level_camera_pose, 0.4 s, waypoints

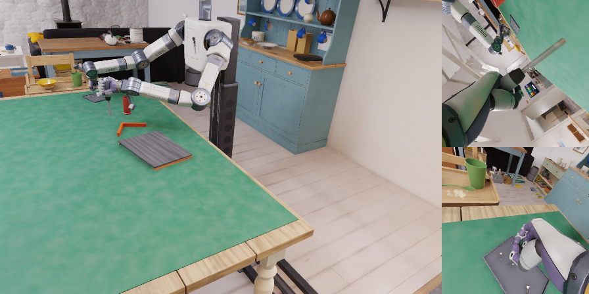R -802 705 2029, -25 97 5, 18 0 98, 0, tips 18 41 105, 19 54 107, 7 45 63, -10 43 56, -22 41 51. L -598 522 1523, -95 10 -28, 27 -12 -96, 0, tips 35 -64 103, 20 -38 68, 6 -37 68, -9 -33 63, -22 -32 60. Base. Camera 733, 3 46 89, 100 -6 0
R300676757475597505518500598000t500500500i500500500m500500500r500500500l500500500 L350631631405510472527488404000t500500500i500500500m500500500r500500500l500500500 B500500500

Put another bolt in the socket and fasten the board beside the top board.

R300674757t502514491i503488491l501499501 L351631631405511472527488404000t499498499i501492488m500492488r499491492l500490488
